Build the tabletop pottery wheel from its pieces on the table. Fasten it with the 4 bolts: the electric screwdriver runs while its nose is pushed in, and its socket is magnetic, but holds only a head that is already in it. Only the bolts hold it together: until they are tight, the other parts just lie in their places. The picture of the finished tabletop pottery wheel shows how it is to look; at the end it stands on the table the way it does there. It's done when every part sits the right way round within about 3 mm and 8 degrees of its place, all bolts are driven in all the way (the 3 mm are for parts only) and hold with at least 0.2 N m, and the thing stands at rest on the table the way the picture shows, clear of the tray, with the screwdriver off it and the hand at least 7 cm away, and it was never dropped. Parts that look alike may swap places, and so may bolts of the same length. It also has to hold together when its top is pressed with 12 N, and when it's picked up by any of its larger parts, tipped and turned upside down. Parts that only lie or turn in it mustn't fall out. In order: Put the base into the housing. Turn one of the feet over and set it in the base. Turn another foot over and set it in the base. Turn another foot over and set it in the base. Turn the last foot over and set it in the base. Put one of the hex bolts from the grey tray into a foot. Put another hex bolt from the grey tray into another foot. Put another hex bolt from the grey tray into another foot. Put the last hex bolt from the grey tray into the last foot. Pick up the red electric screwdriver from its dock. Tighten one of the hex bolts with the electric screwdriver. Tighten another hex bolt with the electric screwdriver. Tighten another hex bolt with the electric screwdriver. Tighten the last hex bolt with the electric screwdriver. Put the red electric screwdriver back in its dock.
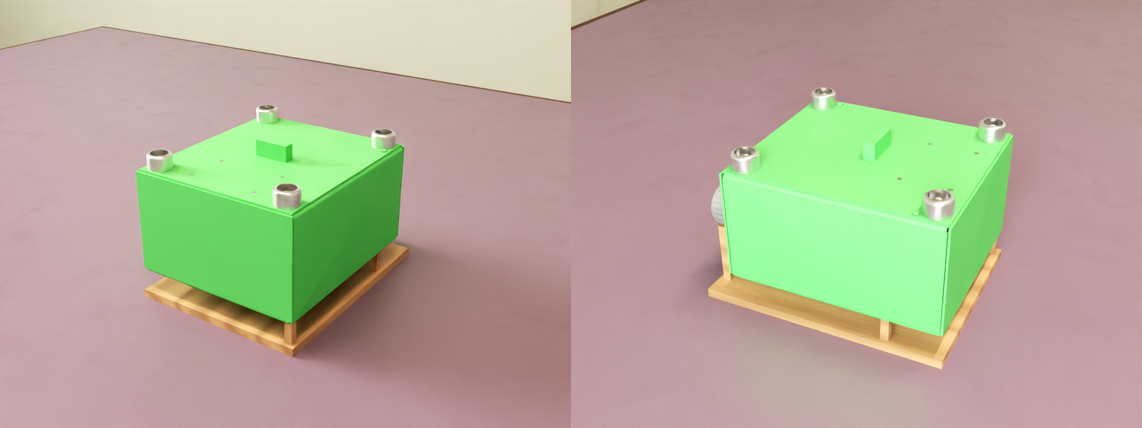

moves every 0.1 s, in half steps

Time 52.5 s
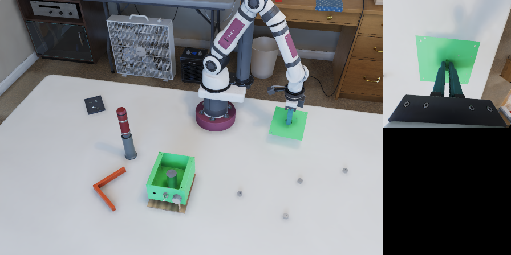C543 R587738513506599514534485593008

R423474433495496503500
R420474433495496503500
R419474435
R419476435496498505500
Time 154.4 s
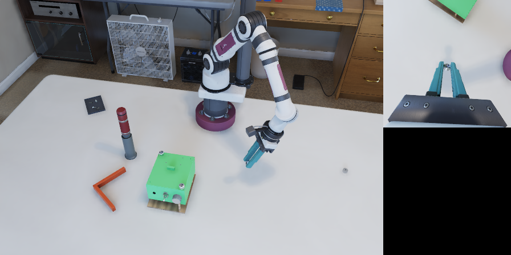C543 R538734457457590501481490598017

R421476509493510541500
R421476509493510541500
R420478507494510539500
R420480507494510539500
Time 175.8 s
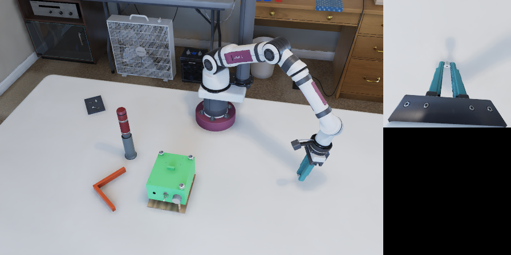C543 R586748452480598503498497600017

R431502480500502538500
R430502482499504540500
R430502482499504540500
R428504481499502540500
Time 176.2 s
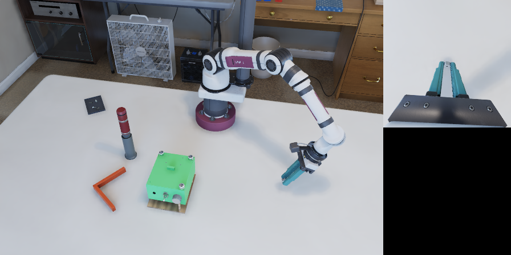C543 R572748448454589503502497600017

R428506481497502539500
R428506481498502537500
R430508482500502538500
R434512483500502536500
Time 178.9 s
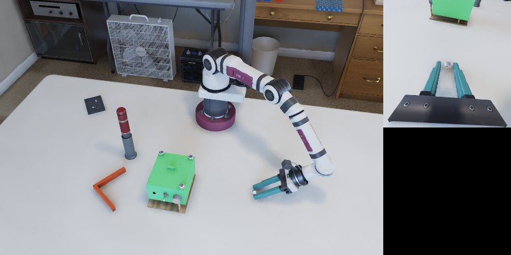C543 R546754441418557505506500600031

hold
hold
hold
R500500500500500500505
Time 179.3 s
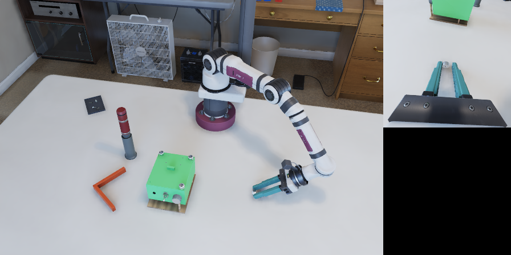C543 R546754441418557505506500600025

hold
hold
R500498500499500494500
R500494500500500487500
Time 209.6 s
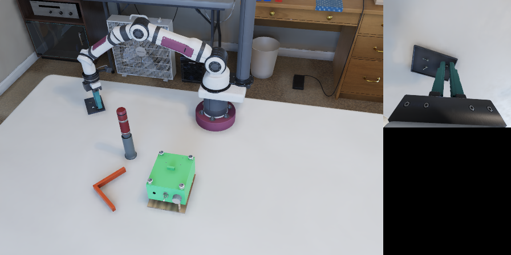C543 R388754563500600500558500418010

R500512500500496500500
R500506500
hold
hold
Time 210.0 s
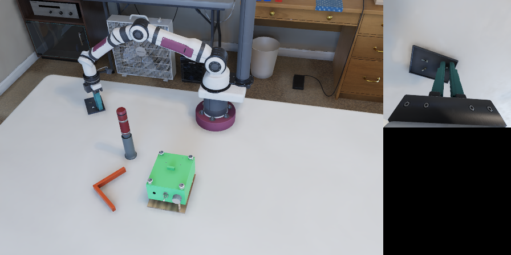C543 R388756563500600500559500419010

R500500500500500500496
hold
hold
R500500500500500500497
hold
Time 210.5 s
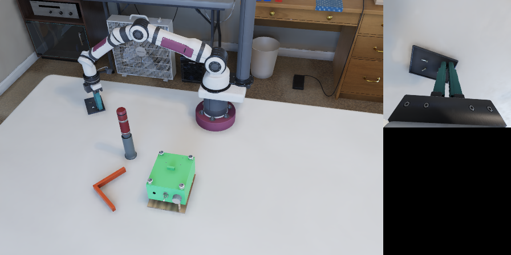C543 R388756563500600500559500419006

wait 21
R500498500
R499486494503498500500
R500476487504496501500
R500472464510490500500
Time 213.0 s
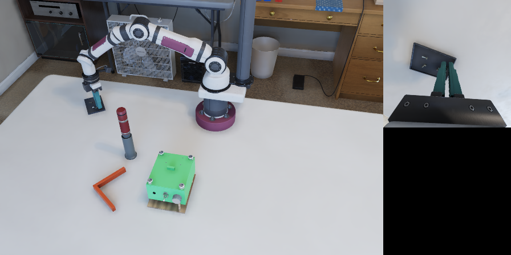C543 R388753561499600503561503421006

R498470439516484500500
R497470421521480499500
R499470412526476500500
R503472410526474500500
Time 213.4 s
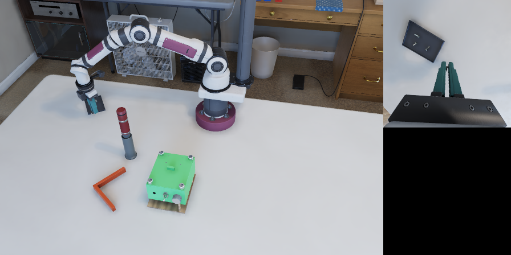C543 R388746544497598520573515433006

R506472410526474500500
R510476411526474500500
R513478413526474500500
R516482413526474500500
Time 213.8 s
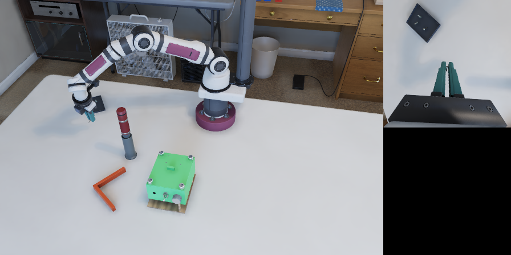C543 R389741527492593536583526450006

R518484414526476500500
R521482414526476500500
R526482413526474500500
R529480416526474500500
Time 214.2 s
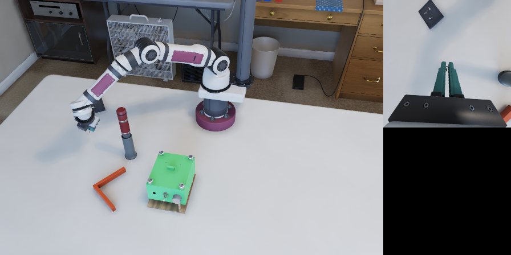C543 R395736506482583553591535476006

R532478418526474500500
R536480416526474500500
R541484417526476500500
R543484421526476500500
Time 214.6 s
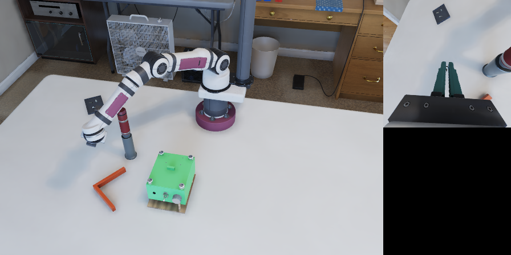C543 R403732488470571563593538501006

R545482425527474501500
R548480428527474501500
R552482429526474500500
R554484430527474499500
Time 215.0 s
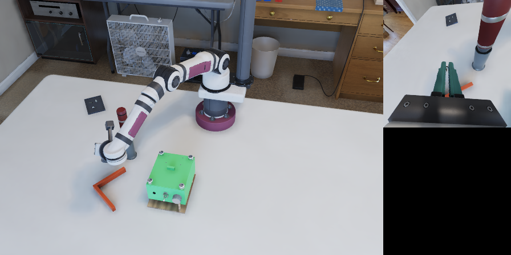C543 R414727472457558569590536526006

R555484434527476499500
R557486438526476500500
R559486440527474501500
R562486442527474501500
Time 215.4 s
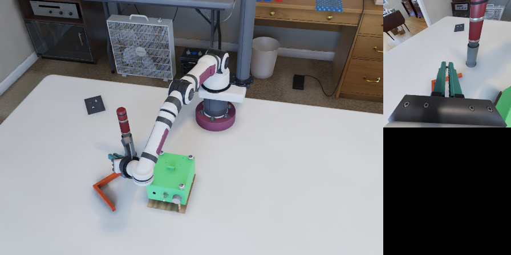C543 R426724458443544570582528549006

R564486443527476501500
R567486446527476501500
R569488450526474500500
R572490452526474500500
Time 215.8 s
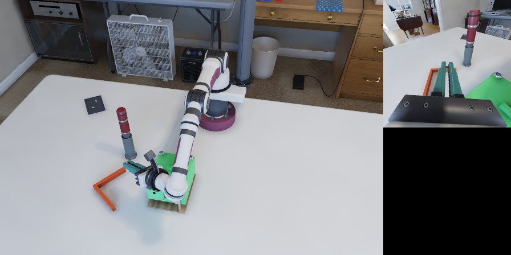C543 R439721448431532566572519567006

R571492457526476500500
R567494461526478500500
R559496465523480500500
R546504475517484501500
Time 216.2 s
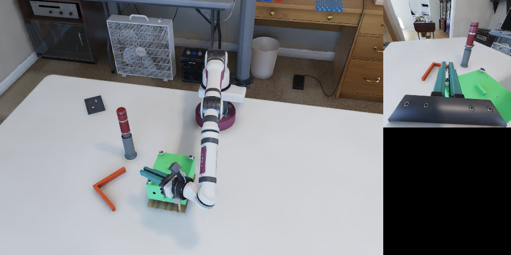C543 R454720439421520557559505580006

R531510484512488502500
R516518493507494501500
R505520497
R498516499
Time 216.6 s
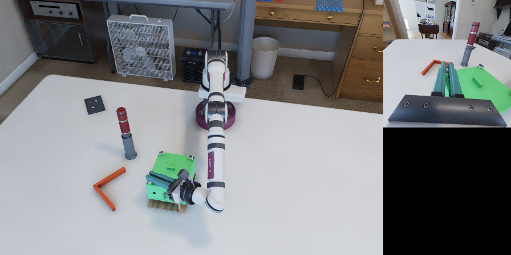C543 R458724437418516554555501584006

R497508500
R500504500
hold
hold
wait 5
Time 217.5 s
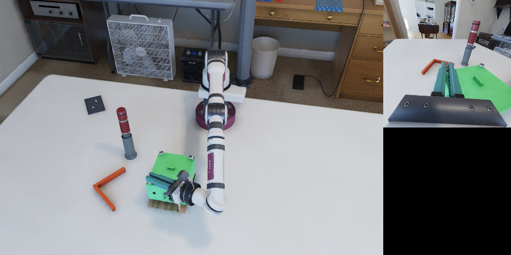C543 R458724437418517554555501583006

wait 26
R498502499
hold
hold
hold
hold
hold
hold
hold
hold
hold
hold
hold
hold
hold
hold
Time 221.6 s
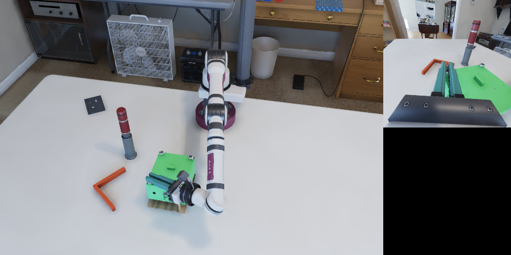C543 R458725436418517554555501583006

R500506500
R500510500
R500508500
hold
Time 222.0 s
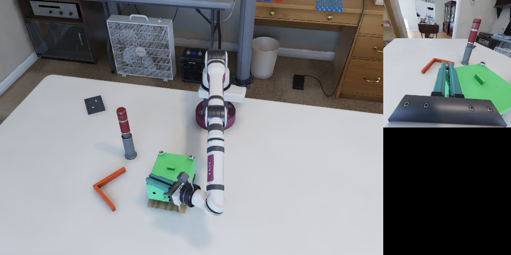C543 R458726437418517554555501583006

hold
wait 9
R499500502
hold
hold
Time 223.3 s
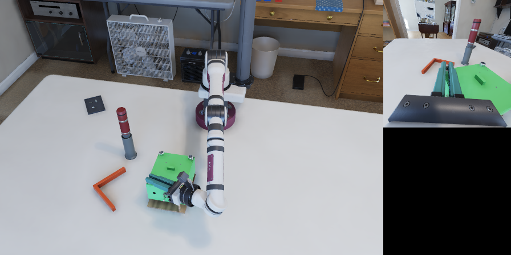C543 R458726437418517554555501584006

hold
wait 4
R500500500500500500508
hold
hold
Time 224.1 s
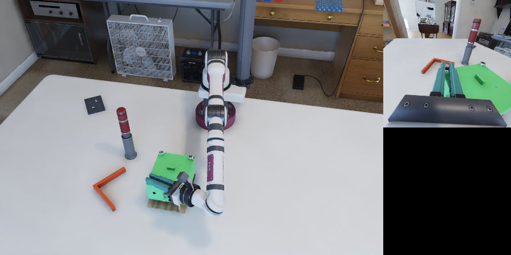C543 R458726437418517554555501583014

hold
hold
hold
hold
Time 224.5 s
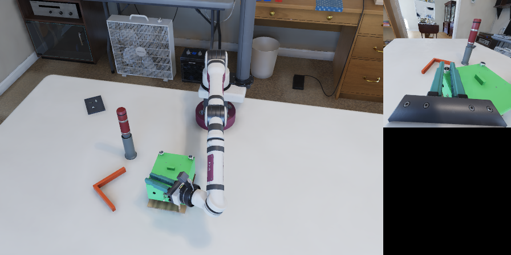C543 R458726437418517554555501583014

hold
hold
hold
hold
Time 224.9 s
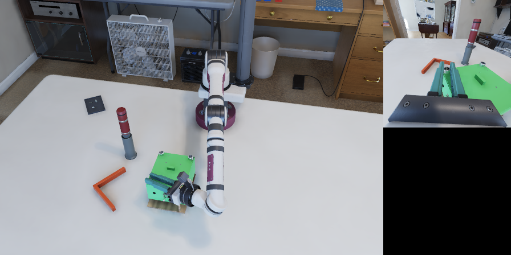C543 R458726437418517554555501583014

hold
hold
hold
hold
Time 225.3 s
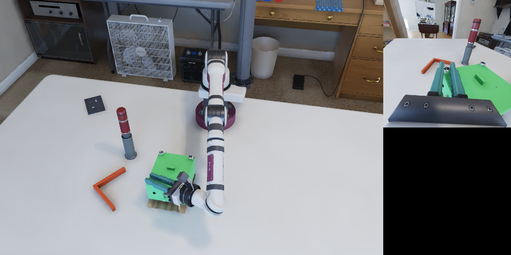C543 R458726437418517554555501583014

hold
hold
hold
hold
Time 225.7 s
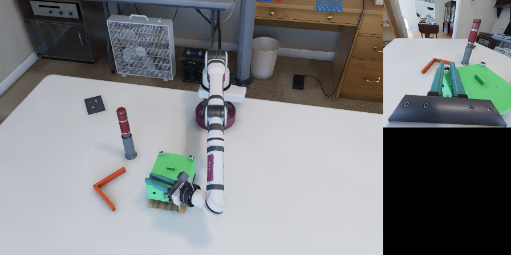C543 R458726437418517554555501583014

hold
hold
hold
hold
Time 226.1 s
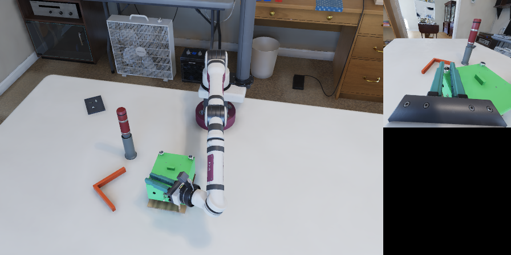C543 R458726437418517554555501583014

hold
hold
hold
hold
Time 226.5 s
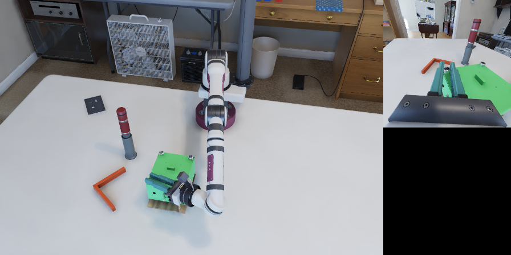C543 R458726437418517554555501583014

hold
hold
hold
hold
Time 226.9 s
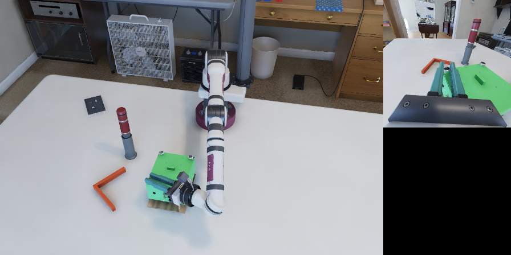C543 R458726437418517554555501583014

hold
hold
hold
hold
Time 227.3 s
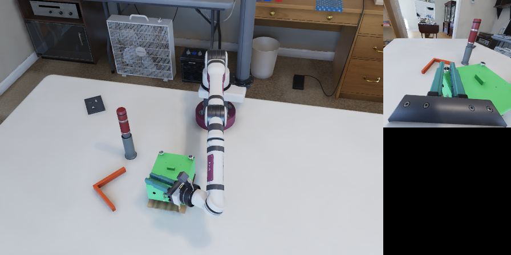C543 R458726437418517554555501583014

hold
hold
hold
hold
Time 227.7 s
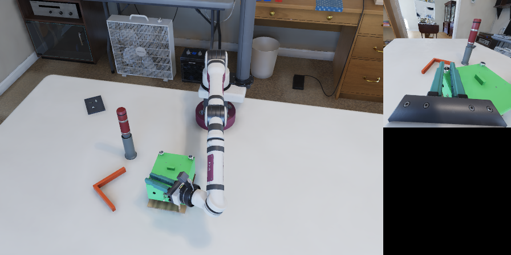C543 R458726437418517554555501583014

hold
hold
hold
hold
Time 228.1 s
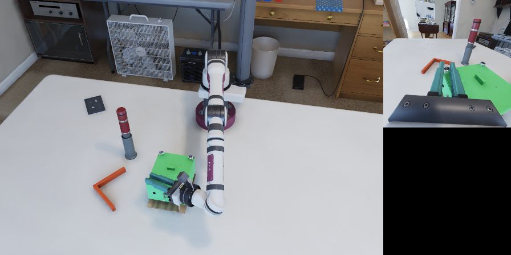C543 R458726437418517554555501583014

hold
hold
hold
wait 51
R500494500
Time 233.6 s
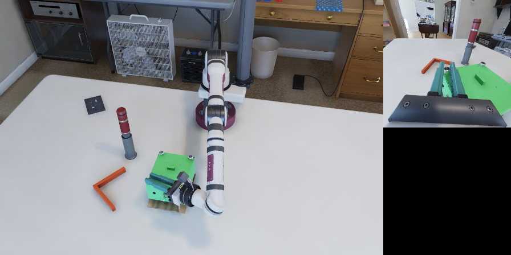C543 R458726437418517554555501583014

R499480502
R487470510496506499500
R460472524488514498500
R439482538483522499500
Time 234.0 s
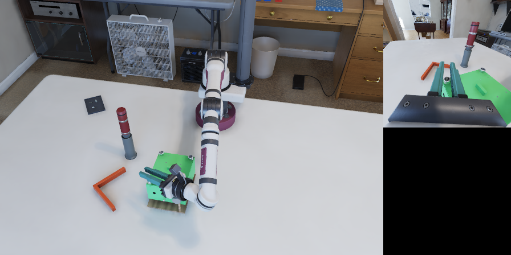C543 R452721440421520558560505579014

R428494548479526501500
R426502554478528502500
R430506559476530501500
R436508561476530501500
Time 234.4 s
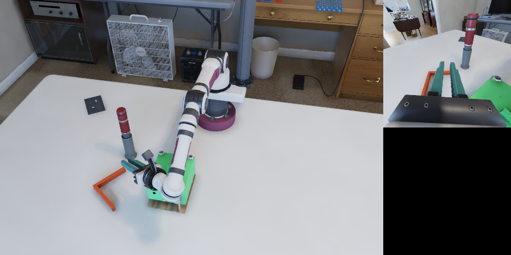C543 R438721450433529569574517565014

R438512561478530502500
R442514559476530504496
R445514559478528505500
R449514557478528505500
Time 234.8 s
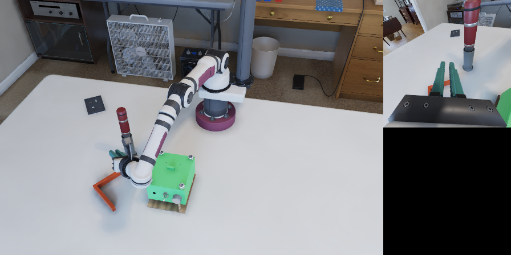C543 R424724465450541576587529540010

R454516558478530505500
R458516559479530507500
R461516558479530507500
R464516558481530508500
